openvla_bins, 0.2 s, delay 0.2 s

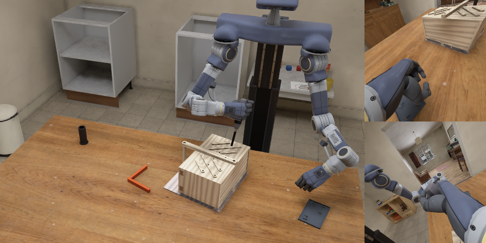R 302 -69 1724, 72 -10 69, 69 23 -69, 0, tips 35 64 103, 20 38 67, 5 37 67, -9 33 63, -22 31 61. L 528 277 1718, -22 57 79, 87 -24 42, 4, tips 18 -33 106, 18 -60 108, 7 -44 74, -10 -40 66, -21 -39 59. Base. Camera 1230, 2 -85 -53

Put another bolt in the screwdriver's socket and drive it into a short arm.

141 136 151 103 99 126 0 128 128 128 128 128 128 128 128 128 128 128 128 128 128 128 128 128 128 128 128 128 10 128 128 128 128 128 128 128 128 128 128 128 128 128 128 128 128 128 128
